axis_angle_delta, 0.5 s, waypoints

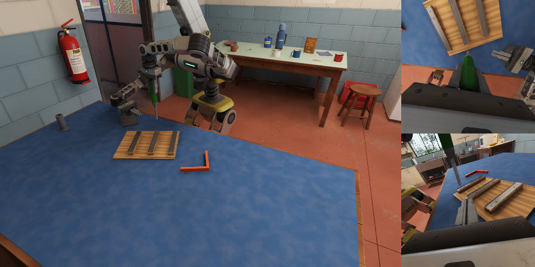R 408 -132 96, -17 97 -19, 98 17 0, 2. L 365 -20 270, 0 1 -100, 20 -98 -1, 28. Base. Camera 977 959 734, -59 -60 -55, -71 70 -1

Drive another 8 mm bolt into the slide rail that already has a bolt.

right position: 0.0 0.0 0.0; gripper: 0.0
left position: 3.7 -9.3 2.6; rotation: -0.25 -0.09 -0.96 1.4; gripper: 0.0
